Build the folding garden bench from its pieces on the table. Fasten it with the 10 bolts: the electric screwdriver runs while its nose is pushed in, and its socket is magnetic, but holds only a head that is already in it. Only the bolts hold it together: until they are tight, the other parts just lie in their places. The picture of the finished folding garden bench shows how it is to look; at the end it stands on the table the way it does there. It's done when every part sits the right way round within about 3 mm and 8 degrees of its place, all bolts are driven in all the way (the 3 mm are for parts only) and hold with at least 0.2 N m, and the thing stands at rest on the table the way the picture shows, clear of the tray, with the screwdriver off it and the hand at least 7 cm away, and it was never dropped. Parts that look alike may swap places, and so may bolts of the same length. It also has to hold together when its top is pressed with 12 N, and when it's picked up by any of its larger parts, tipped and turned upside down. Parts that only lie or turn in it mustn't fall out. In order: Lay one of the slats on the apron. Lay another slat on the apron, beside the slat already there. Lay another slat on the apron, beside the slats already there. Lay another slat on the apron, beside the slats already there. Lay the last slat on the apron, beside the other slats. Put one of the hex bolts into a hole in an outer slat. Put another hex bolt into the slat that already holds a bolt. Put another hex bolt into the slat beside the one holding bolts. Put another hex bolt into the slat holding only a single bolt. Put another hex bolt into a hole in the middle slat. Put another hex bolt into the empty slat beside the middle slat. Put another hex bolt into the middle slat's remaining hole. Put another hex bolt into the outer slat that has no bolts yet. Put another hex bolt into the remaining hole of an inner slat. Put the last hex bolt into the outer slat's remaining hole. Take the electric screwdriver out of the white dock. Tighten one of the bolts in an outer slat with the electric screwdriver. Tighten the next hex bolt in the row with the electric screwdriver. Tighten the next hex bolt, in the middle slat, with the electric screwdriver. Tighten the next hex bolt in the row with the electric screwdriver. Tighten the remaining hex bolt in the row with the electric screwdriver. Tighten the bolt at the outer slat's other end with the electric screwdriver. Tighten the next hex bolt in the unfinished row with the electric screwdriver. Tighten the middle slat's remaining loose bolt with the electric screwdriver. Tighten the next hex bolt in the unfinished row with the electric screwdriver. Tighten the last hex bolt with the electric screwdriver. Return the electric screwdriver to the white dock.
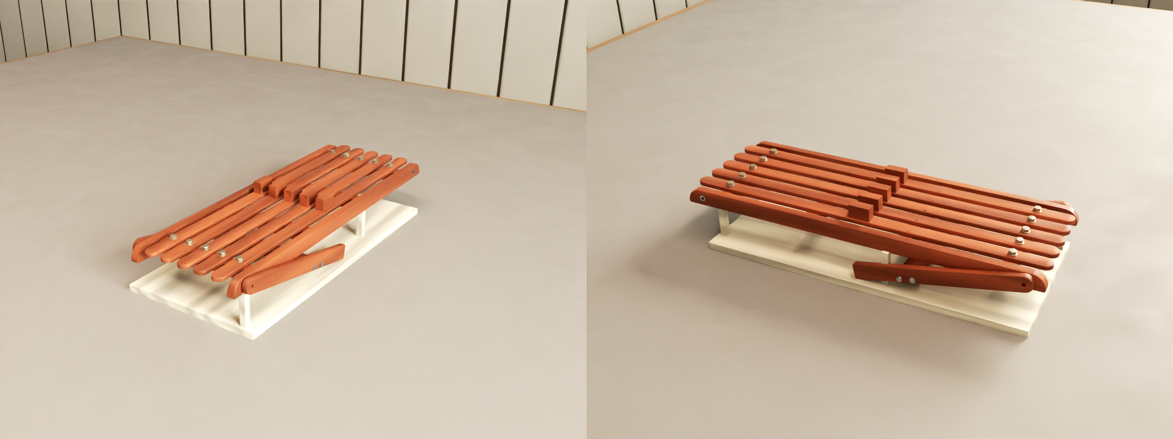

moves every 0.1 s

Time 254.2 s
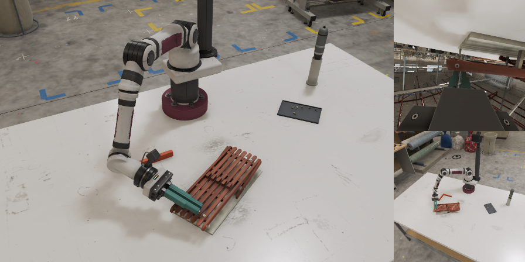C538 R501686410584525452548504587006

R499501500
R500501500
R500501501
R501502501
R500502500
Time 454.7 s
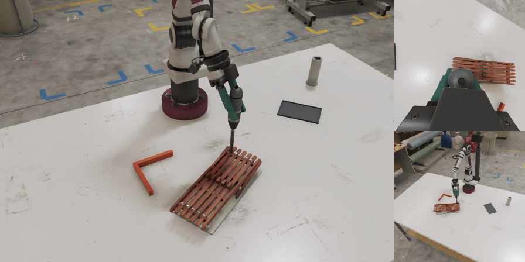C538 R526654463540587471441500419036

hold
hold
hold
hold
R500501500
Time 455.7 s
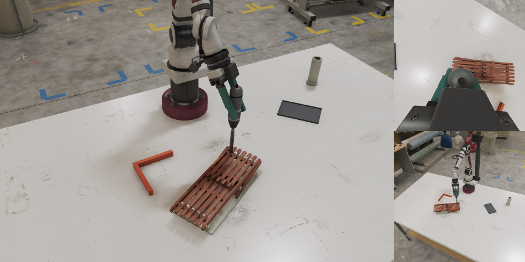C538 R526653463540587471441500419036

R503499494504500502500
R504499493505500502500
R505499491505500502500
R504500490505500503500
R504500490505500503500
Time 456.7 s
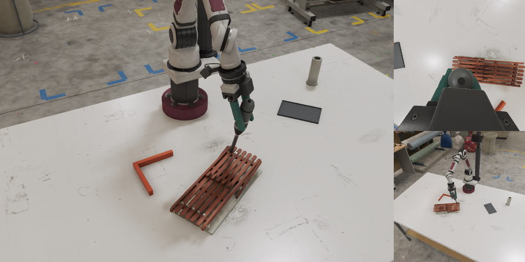C538 R531655453529596495441514420036

R505503490506501503500
R505503490506500503500
R505504491506500503500
R504505491505500503500
R503503493504500502500
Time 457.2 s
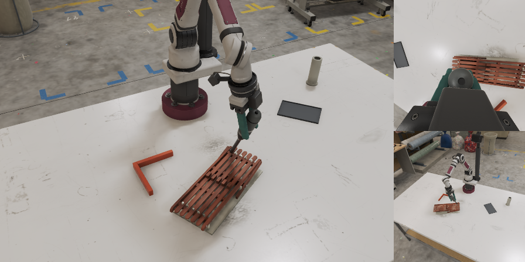C538 R533658448522597509440521423036

R502499496
R501495500
R500491502498500499500
R499490505495500498500
R498491509493500496500
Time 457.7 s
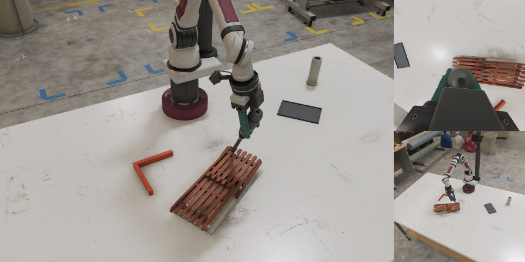C538 R533655448523597506440519422036

R499491513490500494500
R499489516487500493500
R499488517486500494500
R499488517487500494500
R498490515489499495500
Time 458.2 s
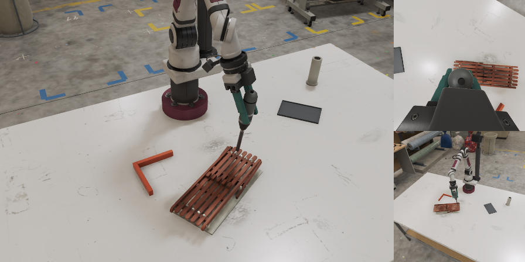C538 R533650456534592482441506419036

R497491512491499496500
R498492510493500496500
R499493508494500497500
R499496505497500498500
R500498502499500499500
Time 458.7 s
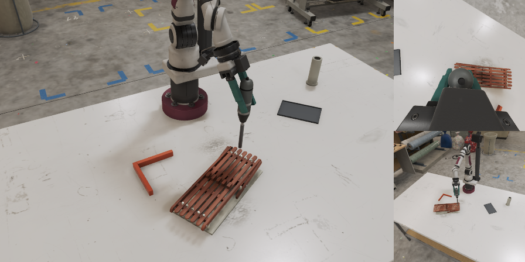C538 R532646461540587470442499419036

hold
hold
hold
hold
hold
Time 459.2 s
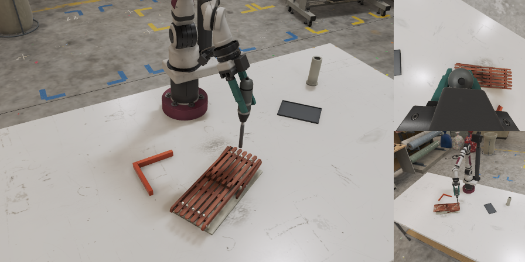C538 R532646461540587470442499419036

hold
hold
hold
hold
hold
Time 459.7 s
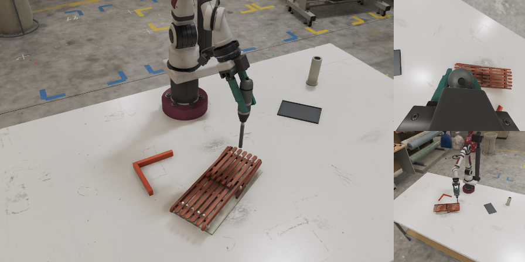C538 R532646461540587470442499419036

hold
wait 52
R499500500
R497501499
R496502499
R496503499
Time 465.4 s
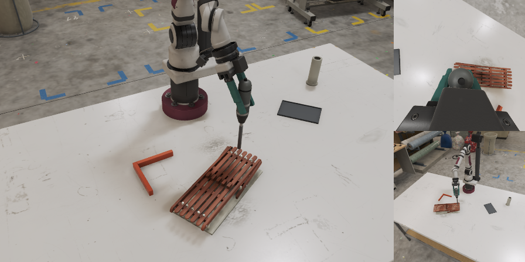C538 R531647461540587470442499419036

R496503499
R496503499
R496504499
R498505500
R499504500
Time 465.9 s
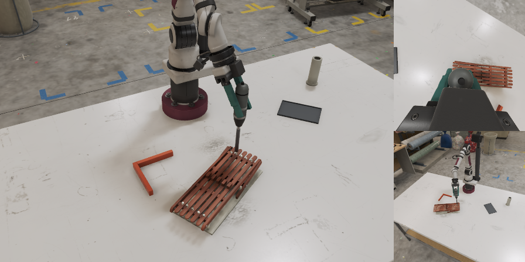C538 R530650461540587470442499419036

R500503500
R500503500
R500502500
R499501500
R499501500
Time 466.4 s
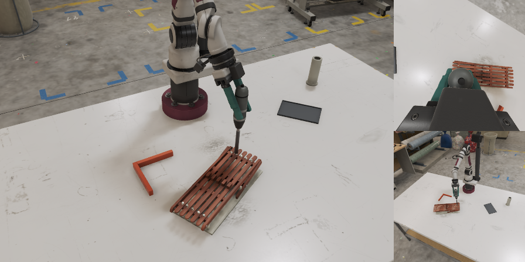C538 R529651461540587470442499419036

R500502501
hold
R500502500
hold
R500503500
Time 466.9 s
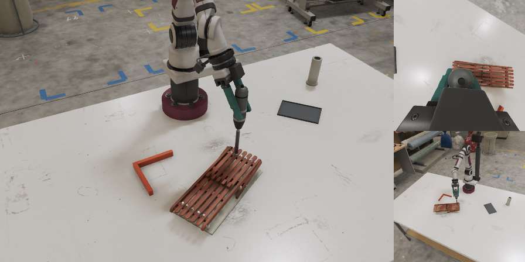C538 R529652461540587470442499419036

R500503501
R500503501
hold
hold
R500503500
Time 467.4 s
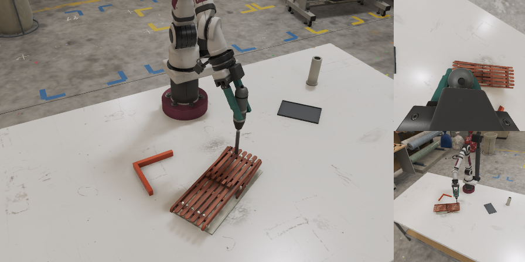C538 R529652461540586470442499419036

R500503500
hold
hold
hold
R500503501
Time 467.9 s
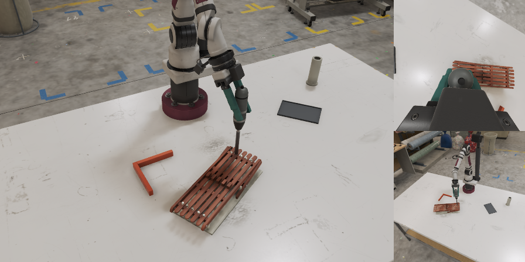C538 R529652461540586470442499419036

hold
hold
hold
R499503500
hold
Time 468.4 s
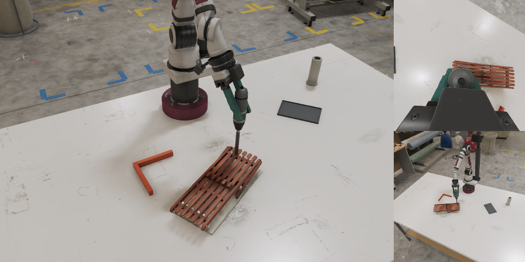C538 R529653461541586470442499419036

R499502500501500501500
hold
R500503501
hold
R499503501
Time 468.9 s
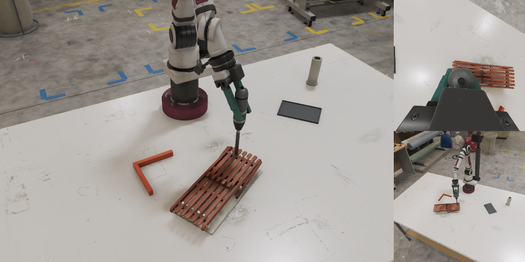C538 R529653461540586470442499419036

hold
R500503501
hold
R500503500
R499503500
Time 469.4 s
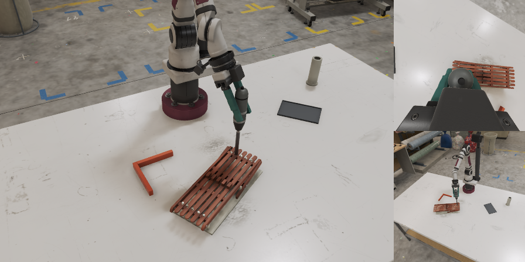C538 R530653461540586470442499419036

hold
hold
R500503500
hold
R499503500
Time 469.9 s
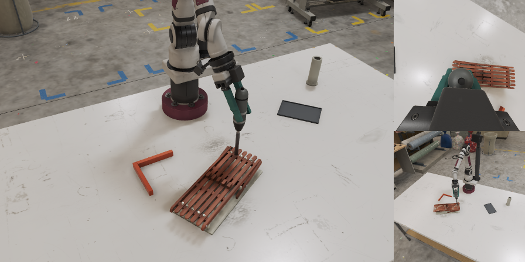C538 R529653461540587470442499419036

hold
hold
R500503501
hold
hold
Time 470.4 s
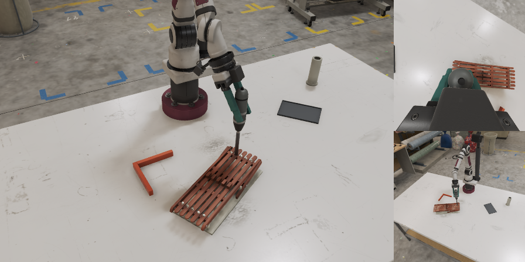C538 R530653461540586470442499418036

hold
hold
hold
hold
hold
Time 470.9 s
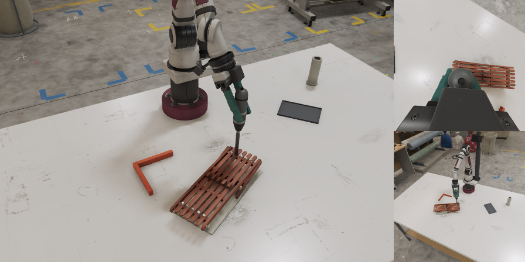C538 R529653461540586470442499419036

hold
hold
hold
hold
R499501500
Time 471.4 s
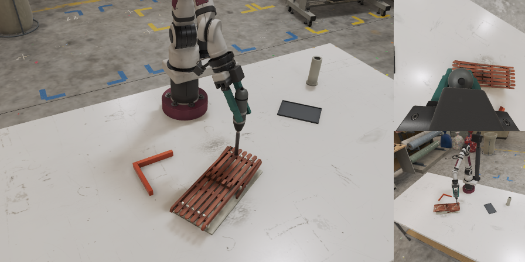C538 R529653461540586470442499419036

R500499499501501501500
R500499499
R500499500
R501499499501500501500
R502499497503500502500
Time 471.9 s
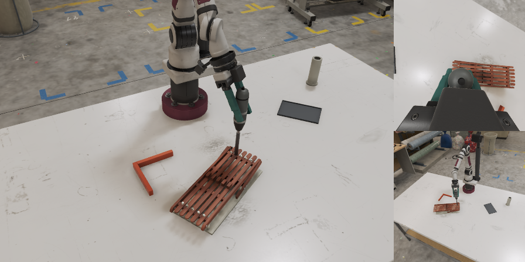C538 R530653460539588472441500419036

R503500494505500502500
R503500492505500502500
R504499491505500502500
R505499489505501502500
R505500488505501503500
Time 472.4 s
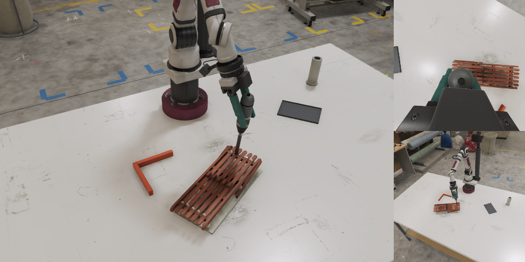C538 R532653455534593484441508420036

R505501488505500503500
R505502489505500503500
R505503489505500503500
R505503490506500503500
R505503490506500502500
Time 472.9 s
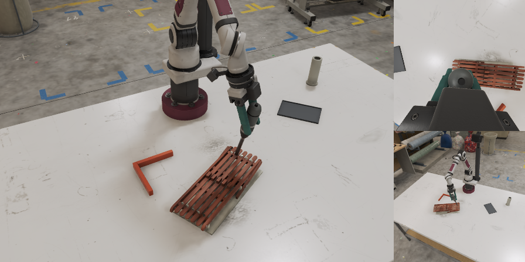C538 R534655450528596497440515421036

R504503490506500503500
R504503490506500503500
R505504491505500503500
R504504491505501503500
R502501493503500502500
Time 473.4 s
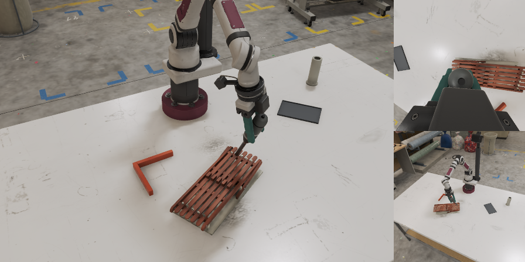C538 R536658445522597510439522424036

R502498497501500501500
R501495500500500500500
R500493502499500499500
R499491506495500498500
R498491511492500496500
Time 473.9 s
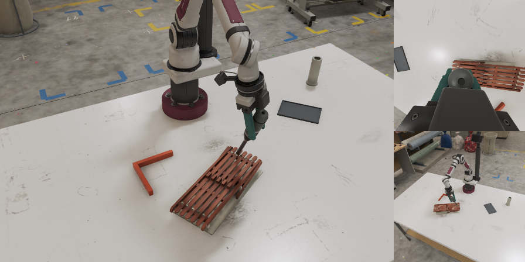C538 R537655446524597504439518423036

R499490514489500494500
R500488516487500493500
R499487517487500494500
R499487517487499495500
R499489515489499495500
